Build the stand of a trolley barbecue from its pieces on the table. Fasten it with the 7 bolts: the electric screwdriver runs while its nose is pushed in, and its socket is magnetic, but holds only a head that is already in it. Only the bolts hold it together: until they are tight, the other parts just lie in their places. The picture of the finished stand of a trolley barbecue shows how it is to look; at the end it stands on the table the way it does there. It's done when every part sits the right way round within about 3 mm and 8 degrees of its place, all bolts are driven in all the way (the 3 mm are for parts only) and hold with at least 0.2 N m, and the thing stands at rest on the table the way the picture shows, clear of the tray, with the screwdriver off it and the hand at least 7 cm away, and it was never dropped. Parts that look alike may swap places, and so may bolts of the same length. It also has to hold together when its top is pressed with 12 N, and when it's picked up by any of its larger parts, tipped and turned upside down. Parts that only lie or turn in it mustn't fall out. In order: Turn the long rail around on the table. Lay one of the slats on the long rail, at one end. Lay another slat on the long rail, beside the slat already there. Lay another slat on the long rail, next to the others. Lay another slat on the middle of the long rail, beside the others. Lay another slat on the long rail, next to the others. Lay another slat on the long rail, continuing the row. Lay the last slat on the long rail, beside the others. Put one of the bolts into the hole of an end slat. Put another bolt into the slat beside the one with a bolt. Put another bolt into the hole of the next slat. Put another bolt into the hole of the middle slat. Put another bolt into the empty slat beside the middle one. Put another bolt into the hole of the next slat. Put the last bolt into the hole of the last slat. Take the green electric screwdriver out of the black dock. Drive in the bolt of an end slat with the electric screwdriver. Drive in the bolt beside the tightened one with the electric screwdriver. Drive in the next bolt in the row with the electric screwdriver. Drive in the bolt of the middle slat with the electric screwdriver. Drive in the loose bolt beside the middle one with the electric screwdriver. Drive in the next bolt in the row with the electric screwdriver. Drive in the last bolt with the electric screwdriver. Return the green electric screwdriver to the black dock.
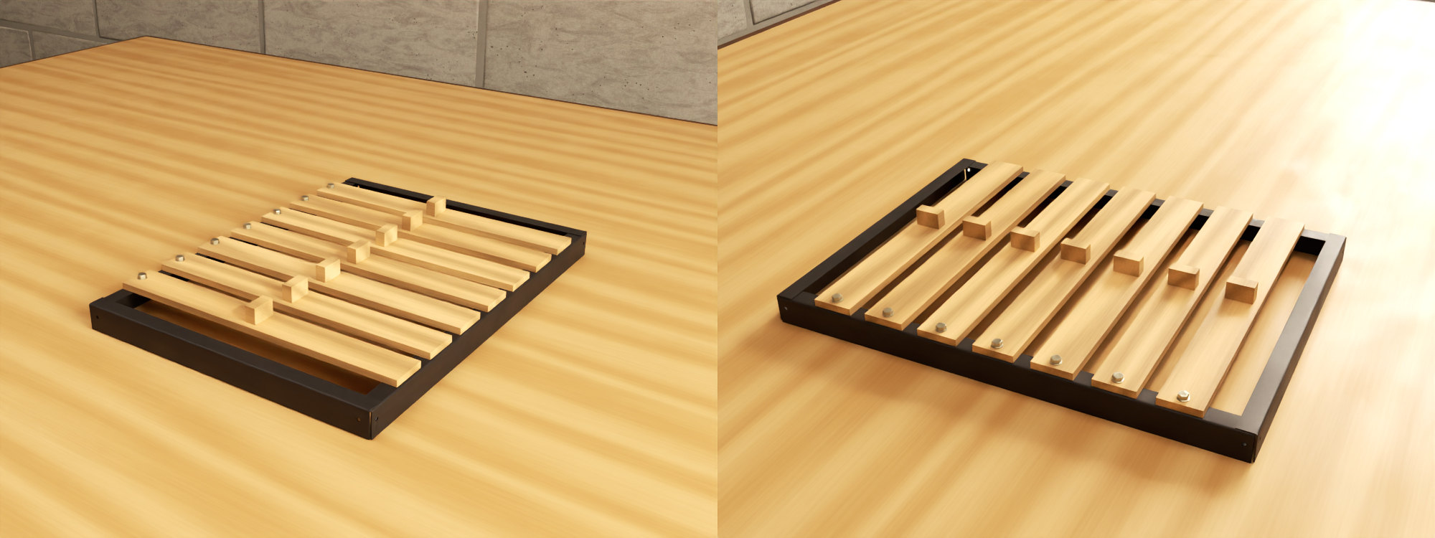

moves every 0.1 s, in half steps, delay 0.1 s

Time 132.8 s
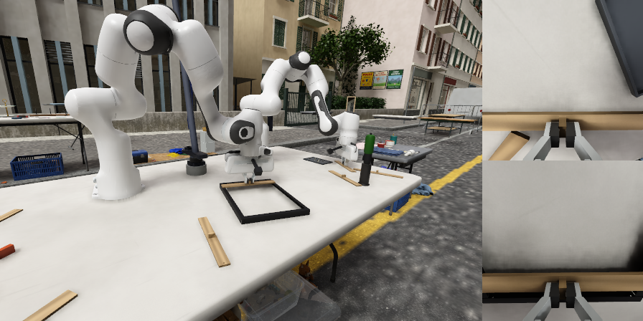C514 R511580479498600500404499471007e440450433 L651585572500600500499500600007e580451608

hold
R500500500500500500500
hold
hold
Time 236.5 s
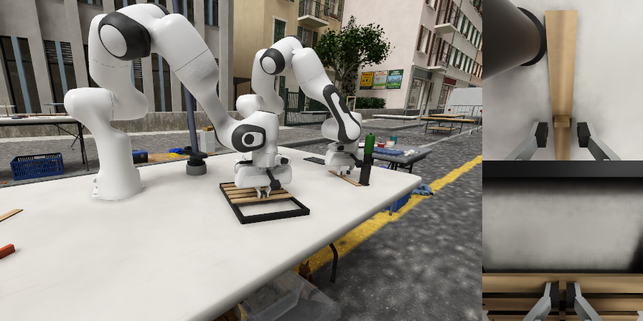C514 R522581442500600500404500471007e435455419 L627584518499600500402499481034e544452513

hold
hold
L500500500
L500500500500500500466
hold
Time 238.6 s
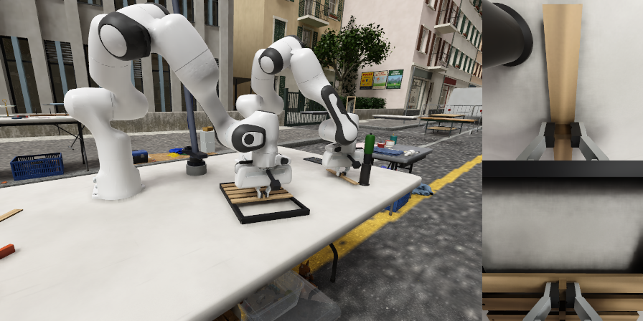C514 R522581442500600500404500471007e435455419 L621583518500600499402500481017e541449515

L423500483
L429502485
L450508490
L474512495
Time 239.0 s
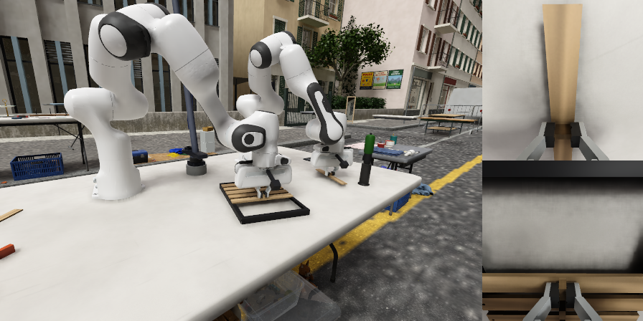C514 R522581442500600500404500471007e435455419 L607583515500600500402500481017e533445517

L488514499
L496510499500500500515
L500506500500500500513
hold
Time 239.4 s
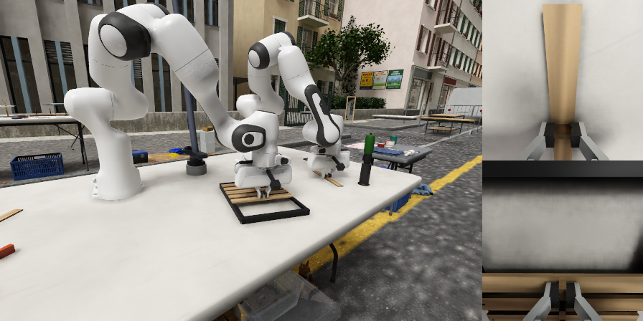C514 R522581442500600500404500471007e435455419 L605585515500600500402500481019e533447516

hold
L500496500
L500480500500502500500e499480519
L500466500500510500500
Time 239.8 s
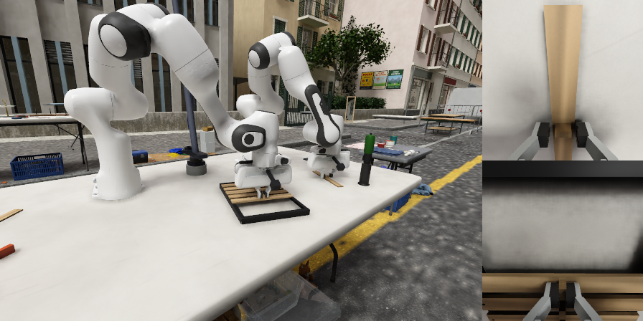C514 R522581442500600500404500471007e435455419 L605584515500600500402500482030e533445517

L500468500500530500500
L497484500500552500500
L498492499500566500500
L498492499500570500500
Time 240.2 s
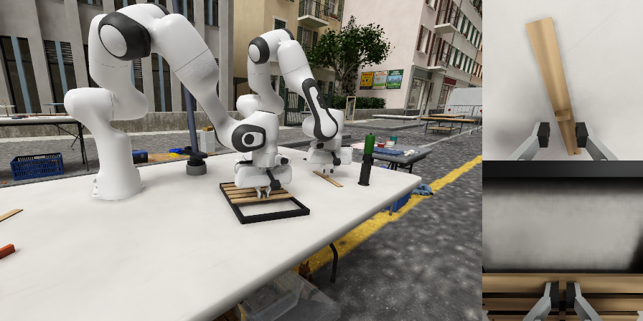C514 R522581442500600500404500471007e435455419 L605579515500600500401500515030e533441523

L500490500500570500500e515484523
L500492503500570500500
L502492501500570500500
L500492500500570500500
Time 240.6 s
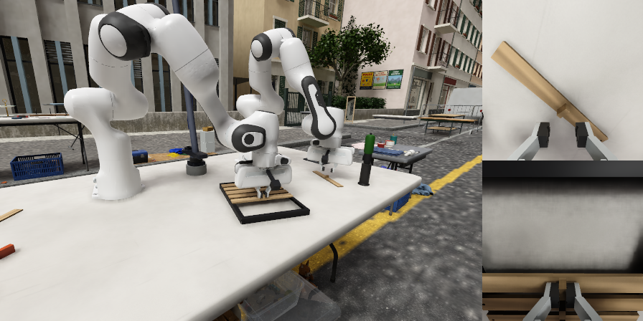C514 R522581442500600500404500471007e435455419 L605578515500600500422500563030e536437527

L500494500500568500500
L500494500500568500500e515488523
L500494500500562500500
L500492500500552500500
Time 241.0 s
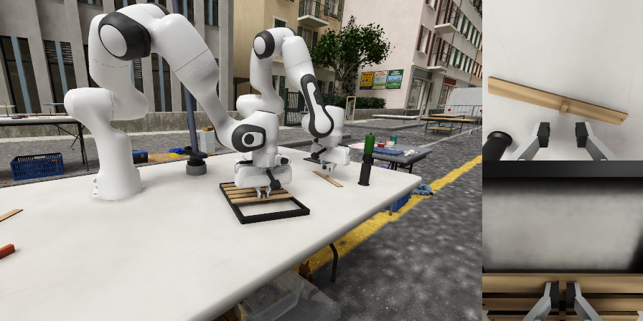C514 R522581442500600500404500471007e435455419 L605576515500600500462500593030e539435532

L502496501500536500500
L502496501500522500500
L500498500500510500500
hold
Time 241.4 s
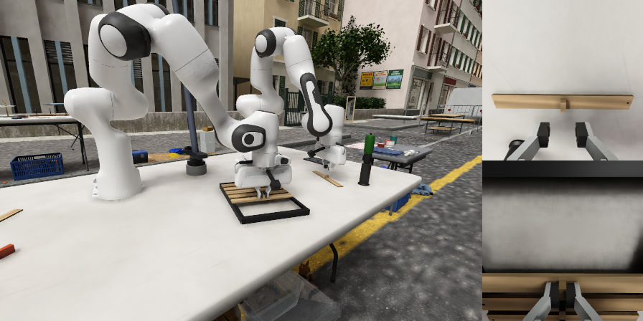C514 R522581442500600500404500471007e435455419 L605575515500600500481500598030e539434534

hold
hold
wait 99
L500502500
L500512500
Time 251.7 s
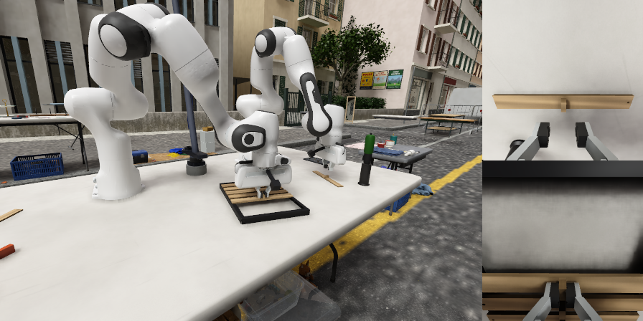C514 R522581442500600500404500471007e435455419 L605575515500600500481500598030e539434533

L500524500
L499536502e505528459
L496540505e501534451
L494536505
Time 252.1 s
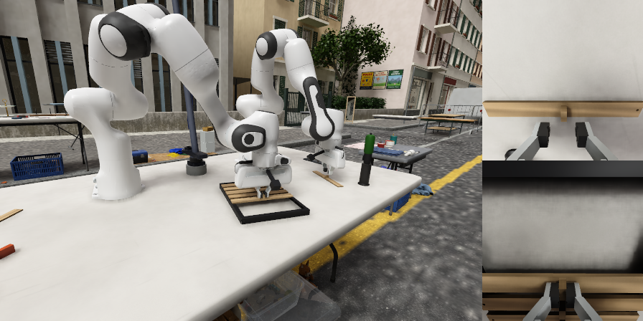C514 R522581442500600500404500471007e435455419 L605582515500600500481500598030e541439526

L496524502e500522473
L499512502
L500504500
hold
